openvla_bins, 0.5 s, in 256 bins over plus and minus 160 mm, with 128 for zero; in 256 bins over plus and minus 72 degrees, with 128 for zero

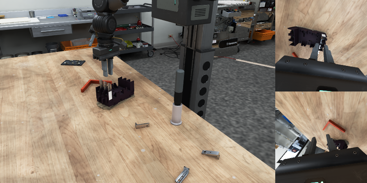R -253 -262 1325, -29 92 -26, 77 38 51, 34. L -129 -82 997, 1 90 44, -66 34 -67, 18. Base. Camera 540, -1 -90 -44

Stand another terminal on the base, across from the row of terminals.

128 128 128 128 128 128 79 128 112 120 128 128 128 41 128 128 128
